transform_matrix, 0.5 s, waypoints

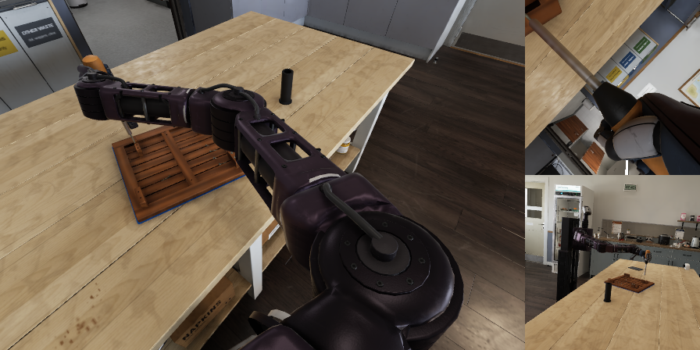R 747 -286 984, 49 -86 -12, 84 51 -21, 0, tips 31 50 88, 17 31 69, 5 25 65, -7 21 62, -18 23 63. Base. Head -51 50. Camera 101 -62 1299, 41 -50 -77, -77 -63 0
matrix: -0.237 0.836 0.495 0.747 -0.006 0.508 -0.861 -0.286 -0.972 -0.207 -0.116 0.984; gripper: 0.000; thumb: 0.031 0.050 0.088; index: 0.017 0.031 0.069; middle: 0.005 0.025 0.065; ring: -0.007 0.021 0.062; little: -0.018 0.023 0.063
base: 0.000 0.000 0.000
head: -0.885 0.873

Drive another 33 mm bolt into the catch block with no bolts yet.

matrix: -0.240 0.834 0.496 0.747 0.000 0.511 -0.859 -0.285 -0.971 -0.207 -0.122 0.979; thumb: 0.029 0.061 0.082; index: 0.017 0.036 0.043; middle: 0.004 0.038 0.046; ring: -0.008 0.035 0.042; little: -0.019 0.033 0.036
